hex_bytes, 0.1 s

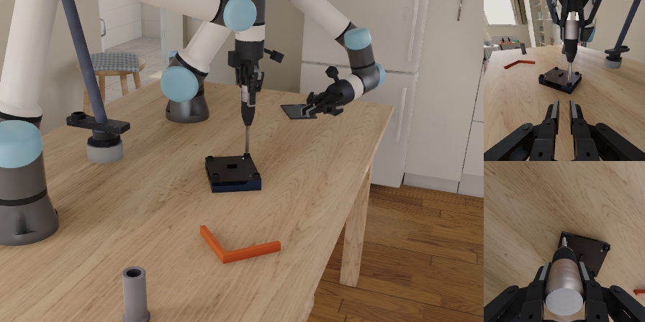R 27 448 1485, 0 100 -1, 41 -1 -91, 37. L 212 524 1607, -76 23 -61, -63 -1 78, 14. Camera 658, 1 39 92, 100 -2 0

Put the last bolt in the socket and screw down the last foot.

7FF80080D800800800AD3800800800800800800D60
